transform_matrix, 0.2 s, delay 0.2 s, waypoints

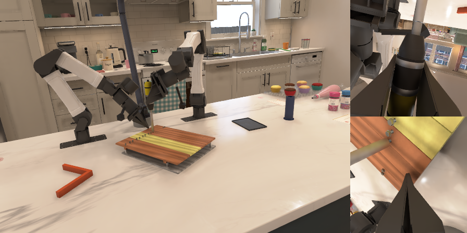R 184 -34 53, 28 59 -76, -32 -69 -66, 0. L 236 -29 179, -33 -87 -38, 94 -35 -1, 32. Camera 1169 -317 412, -88 38 -30, 41 91 -7
right matrix: 0.904 -0.317 0.285 0.184 -0.426 -0.686 0.590 -0.034 0.008 -0.655 -0.756 0.053; gripper: 0.000
left matrix: 0.126 0.936 -0.328 0.236 0.358 -0.351 -0.865 -0.029 -0.925 -0.008 -0.379 0.179; gripper: 0.032

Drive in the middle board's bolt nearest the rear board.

right matrix: 0.903 -0.323 0.282 0.184 -0.429 -0.675 0.600 -0.034 -0.003 -0.663 -0.749 0.053
left matrix: 0.131 0.937 -0.324 0.236 0.355 -0.349 -0.867 -0.029 -0.925 -0.001 -0.379 0.179; gripper: 0.022
